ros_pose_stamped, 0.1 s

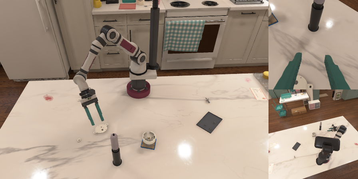R 404 -237 144, 58 34 -74, 56 -82 7, 45. Camera 1133 -48 964, -77 1 -64, 3 100 -2
pose: {position: {x: 0.4040, y: -0.2372, z: 0.1441}, orientation: {x: -0.887, y: -0.287, z: -0.354, w: 0.077}}
gripper: {position: 0.0448}

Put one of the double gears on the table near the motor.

pose: {position: {x: 0.3597, y: -0.2650, z: 0.1385}, orientation: {x: -0.916, y: -0.272, z: -0.290, w: 0.045}}
